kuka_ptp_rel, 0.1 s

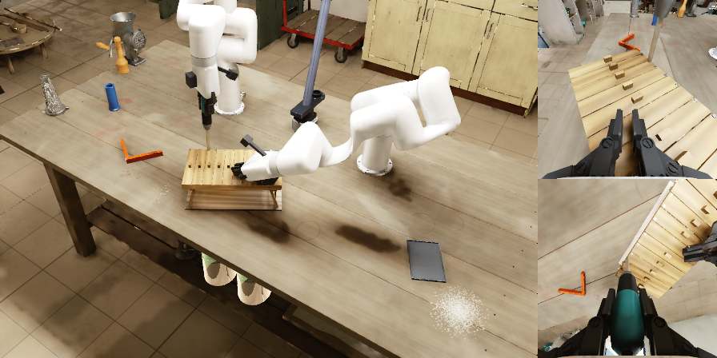R joints 23 -8 8 115 -1 73 -125, 440 -109 293, 2 -3 -100, 41 91 -2, 31. L joints -61 54 81 139 26 15 -104, 486 53 140, 5 -87 -49, -100 -6 0, 12. Camera 1419 793 1126, -63 -42 -65, -56 83 0

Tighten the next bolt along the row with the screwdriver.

R: PTP_REL {A1 -0.06, A2 -0.19, A3 -0.14, A4 0.00, A5 0.22, A6 -0.08, A7 -0.28}
R: GRIP(0.3)
L: GRIP(12.1)
